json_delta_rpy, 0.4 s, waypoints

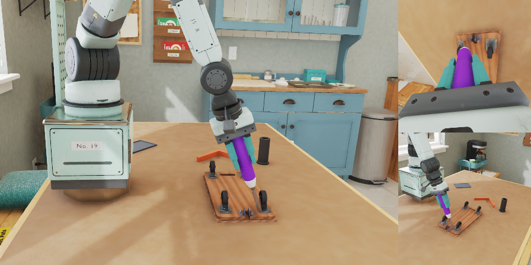R 378 -221 164, 37 8 -93, -93 5 -37, 32. Camera 144 -1026 453, 14 95 -26, 99 -14 4

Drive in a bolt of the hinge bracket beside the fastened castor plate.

{"arm": {"position": {"x": -10.6, "y": -2.4, "z": 1.1}, "rotation": {"roll": 0.9, "pitch": -2.8, "yaw": 0.0}, "grip": 0.00}}
